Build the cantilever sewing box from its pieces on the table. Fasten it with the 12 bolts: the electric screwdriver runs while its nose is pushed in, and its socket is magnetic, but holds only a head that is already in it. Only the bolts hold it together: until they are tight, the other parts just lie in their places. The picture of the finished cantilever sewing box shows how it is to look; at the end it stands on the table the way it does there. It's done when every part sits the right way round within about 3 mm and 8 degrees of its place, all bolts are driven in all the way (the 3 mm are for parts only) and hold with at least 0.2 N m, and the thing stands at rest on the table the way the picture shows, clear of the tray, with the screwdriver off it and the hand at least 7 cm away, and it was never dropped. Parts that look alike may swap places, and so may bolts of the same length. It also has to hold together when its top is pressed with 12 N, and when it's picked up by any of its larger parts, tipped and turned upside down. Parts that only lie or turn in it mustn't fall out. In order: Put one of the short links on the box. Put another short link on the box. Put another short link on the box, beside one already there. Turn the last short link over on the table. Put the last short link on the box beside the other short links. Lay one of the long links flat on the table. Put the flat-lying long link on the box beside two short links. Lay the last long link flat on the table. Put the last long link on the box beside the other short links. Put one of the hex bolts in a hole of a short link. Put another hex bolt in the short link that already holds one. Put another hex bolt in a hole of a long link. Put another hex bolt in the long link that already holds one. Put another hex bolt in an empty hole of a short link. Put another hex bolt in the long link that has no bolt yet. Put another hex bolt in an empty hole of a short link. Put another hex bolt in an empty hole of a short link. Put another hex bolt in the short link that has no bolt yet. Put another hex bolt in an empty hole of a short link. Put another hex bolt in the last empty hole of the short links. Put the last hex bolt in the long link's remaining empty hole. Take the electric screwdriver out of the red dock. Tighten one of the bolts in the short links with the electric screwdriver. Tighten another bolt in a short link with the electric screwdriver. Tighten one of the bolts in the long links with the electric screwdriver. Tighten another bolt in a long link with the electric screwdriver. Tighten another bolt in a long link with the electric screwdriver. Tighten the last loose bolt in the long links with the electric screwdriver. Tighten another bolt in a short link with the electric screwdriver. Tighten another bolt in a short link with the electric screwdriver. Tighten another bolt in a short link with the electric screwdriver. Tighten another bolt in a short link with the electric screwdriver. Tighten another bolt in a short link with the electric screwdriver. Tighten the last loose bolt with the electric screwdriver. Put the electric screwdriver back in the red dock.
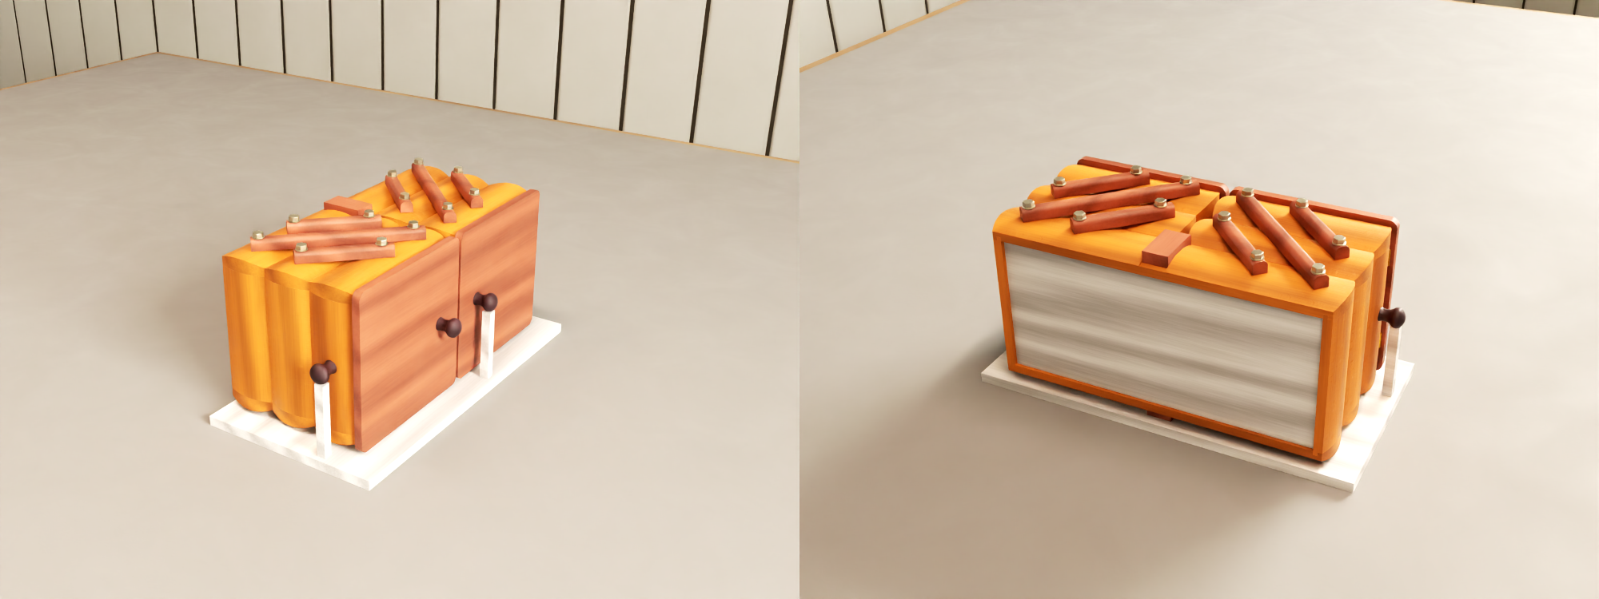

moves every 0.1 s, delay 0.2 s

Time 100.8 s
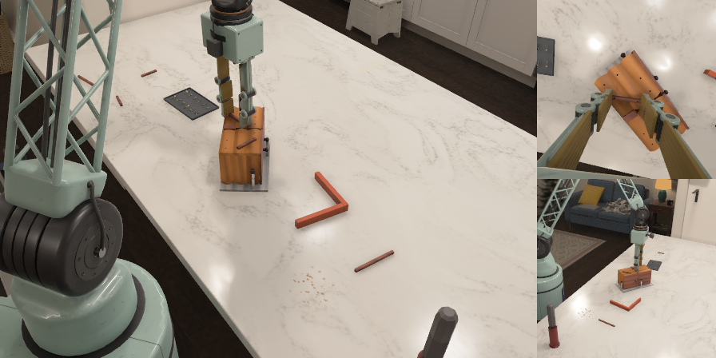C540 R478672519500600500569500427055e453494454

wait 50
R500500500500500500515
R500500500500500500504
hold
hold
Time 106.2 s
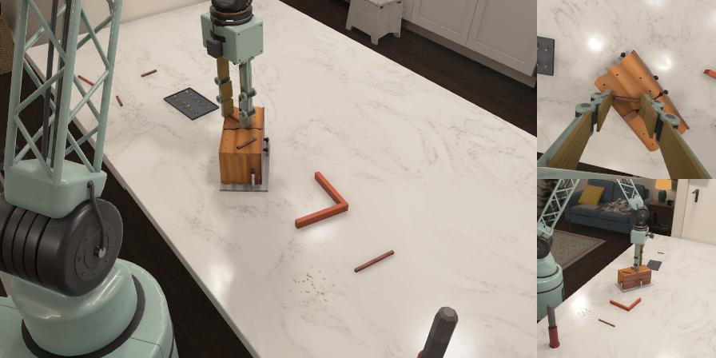C540 R478673519500600500569500427055e453494454

hold
R500499500
hold
R500497500
R500496500500500500503
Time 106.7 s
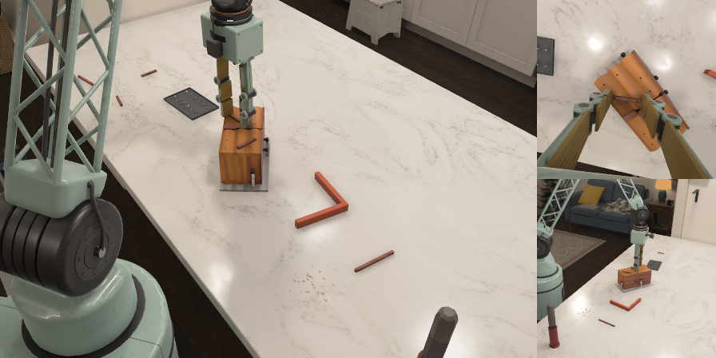C540 R478673519500600500569500427059e453494454

R500493500
R500492500500500500505
R500491500
R500491500
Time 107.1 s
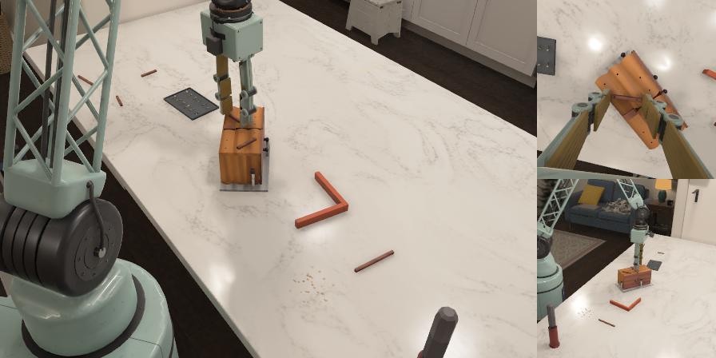C540 R478671519500600500569500427062e453493452

R500493500
R500495501
hold
R500499500500500500504
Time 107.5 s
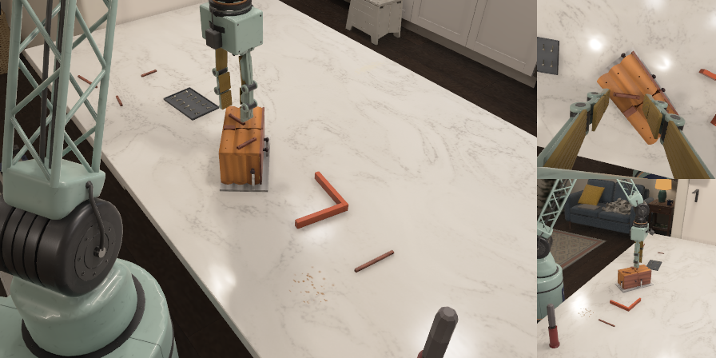C540 R478667519500600500569500427066e452491450

hold
hold
R500500500500500500497
hold
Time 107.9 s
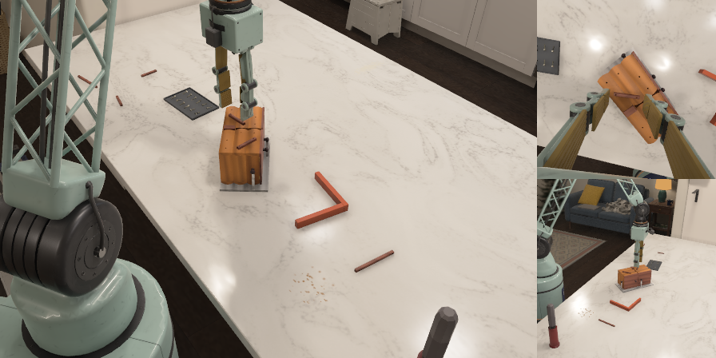C540 R478666519500600500569500427070e452491449

hold
hold
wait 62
R499499502500501500500
R497498504
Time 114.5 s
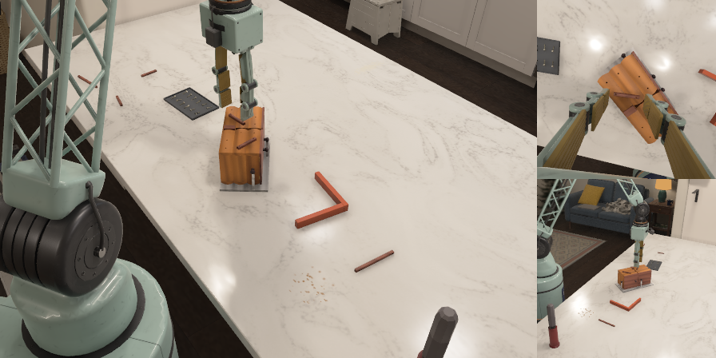C540 R478666519500600500569500427067e452491449

R492495508500503500500
R487493513500505500500
R480491519500507500500
R475491525500508500500
